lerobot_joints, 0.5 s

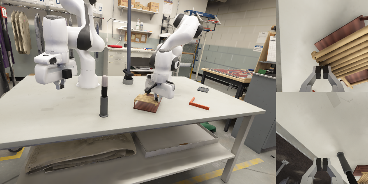R joints -30 12 14 129 -4 39 -66, 577 -506 171, 0 1 -100, -80 60 1, 3. L joints -1 41 37 109 -37 42 -192, 572 5 81, 0 0 -100, -94 -35 0, 5. Camera 1292 -425 406, -87 36 -33, 35 93 10
{"right_j1.pos": -29.8, "right_j2.pos": 12.4, "right_j3.pos": 13.9, "right_j4.pos": 129.1, "right_j5.pos": -4.3, "right_j6.pos": 39.2, "right_j7.pos": -66.1, "right_grip.pos": 3, "left_j1.pos": -0.7, "left_j2.pos": 41.5, "left_j3.pos": 37.3, "left_j4.pos": 108.7, "left_j5.pos": -37.0, "left_j6.pos": 42.2, "left_j7.pos": -191.7, "left_grip.pos": 6}

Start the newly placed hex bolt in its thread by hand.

{"right_j1.pos": -29.7, "right_j2.pos": 12.4, "right_j3.pos": 13.8, "right_j4.pos": 129.1, "right_j5.pos": -4.7, "right_j6.pos": 39.2, "right_j7.pos": -65.8, "right_grip.pos": 8, "left_j1.pos": -0.4, "left_j2.pos": 41.8, "left_j3.pos": 37.1, "left_j4.pos": 108.5, "left_j5.pos": -37.2, "left_j6.pos": 42.0, "left_j7.pos": -191.5, "left_grip.pos": 16}
